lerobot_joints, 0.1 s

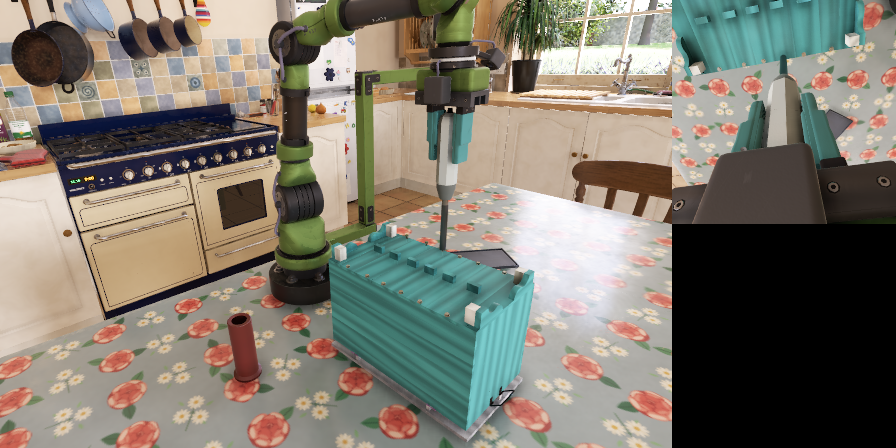R joints 8 -1 23 87 -37 114 62, 322 87 353, 1 0 -100, -100 -9 -1, 32. Camera 718 -415 500, -75 53 -39, 59 80 -5
{"j1.pos": 7.9, "j2.pos": -0.5, "j3.pos": 22.7, "j4.pos": 87.4, "j5.pos": -37.3, "j6.pos": 113.8, "j7.pos": 62.0, "grip.pos": 34}

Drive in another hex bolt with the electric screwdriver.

{"j1.pos": 7.9, "j2.pos": -0.5, "j3.pos": 22.7, "j4.pos": 88.1, "j5.pos": -36.8, "j6.pos": 113.0, "j7.pos": 62.3, "grip.pos": 1}
